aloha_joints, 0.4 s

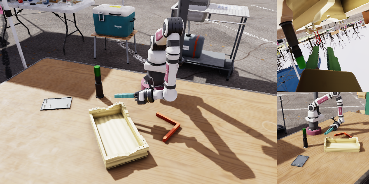R joints -23 53 122 -97 95 -9, 295 -117 116, 3 -97 -23, 91 -7 40, 15. Camera 1044 201 688, -79 -23 -56, -29 96 2
[-0.394, 0.925, 2.126, -1.685, 1.653, -0.152, 0.19]

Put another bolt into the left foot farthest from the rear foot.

[-0.164, 0.874, 1.977, -1.582, 1.652, 0.121, 0.15]
